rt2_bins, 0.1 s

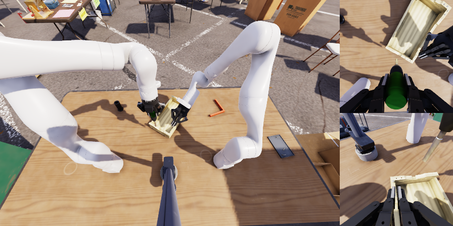R 279 -45 883, -52 51 -68, 67 74 4, 5. L 262 76 1035, 0 1 -100, -7 -100 -1, 32. Camera -90 -2 1573, 54 -2 -84, -3 -100 0

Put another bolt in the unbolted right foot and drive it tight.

0 129 127 127 129 133 122 233 125 119 128 128 128 140 255
